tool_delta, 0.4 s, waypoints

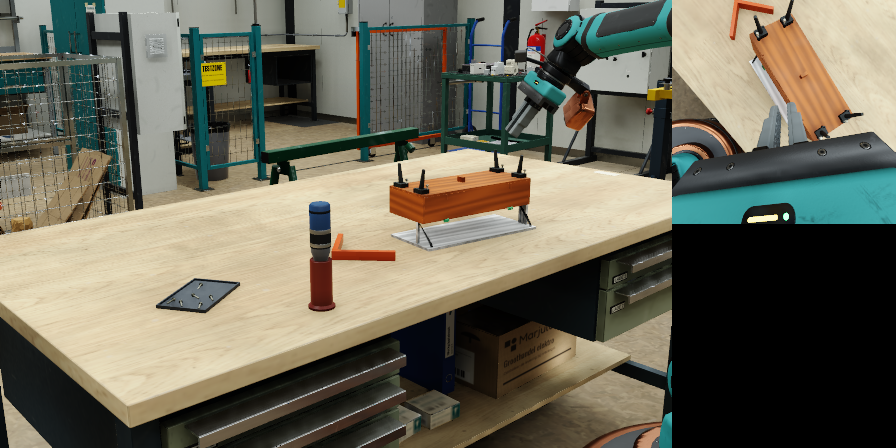R 380 261 1704, -55 83 9, -18 -23 96, 11. Camera 505, 0 26 96, 100 2 0

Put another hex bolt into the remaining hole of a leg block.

R571469514513503445500
